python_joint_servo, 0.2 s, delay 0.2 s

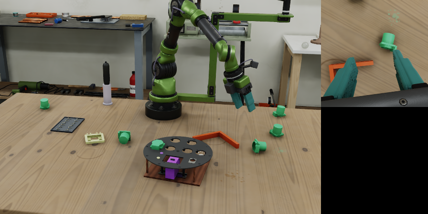R joints -41 19 -1 101 9 63 59, 289 346 929, -11 36 -93, 77 62 16, 59. Camera 1726 242 1466, -92 -14 -36, -15 99 1
arm.servo_j([-0.719, 0.329, -0.016, 1.762, 0.164, 1.091, 1.025])
arm.gripper.move(0.059)

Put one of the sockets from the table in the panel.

arm.servo_j([-0.639, 0.533, 0.010, 1.755, 0.521, 0.912, 1.104])
